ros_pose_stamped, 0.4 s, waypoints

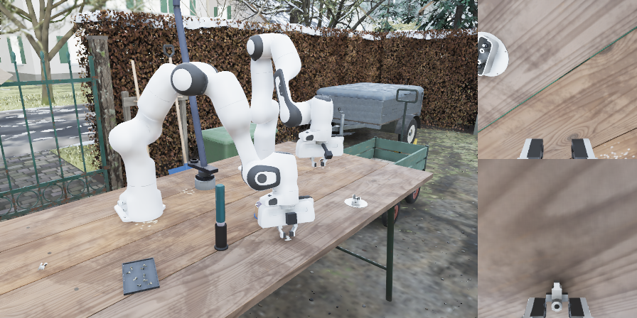R 585 -101 783, 19 -11 -98, 48 88 0, 20. L 465 256 929, 0 1 -100, -58 -82 -1, 26. Camera 1232 -954 1387, -69 66 -30, 69 72 0
right_pose: {position: {x: 0.5851, y: -0.1009, z: 0.7829}, orientation: {x: 0.248, y: 0.962, z: -0.029, w: 0.108}}
right_gripper: {position: 0.0201}
left_pose: {position: {x: 0.4649, y: 0.2563, z: 0.9285}, orientation: {x: -0.953, y: 0.302, z: 0.000, w: 0.003}}
left_gripper: {position: 0.0256}

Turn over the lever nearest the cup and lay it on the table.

right_pose: {position: {x: 0.5857, y: -0.1015, z: 0.7809}, orientation: {x: 0.246, y: 0.963, z: -0.031, w: 0.107}}
right_gripper: {position: 0.0001}
left_pose: {position: {x: 0.4648, y: 0.2560, z: 0.9283}, orientation: {x: -0.953, y: 0.302, z: 0.000, w: 0.003}}
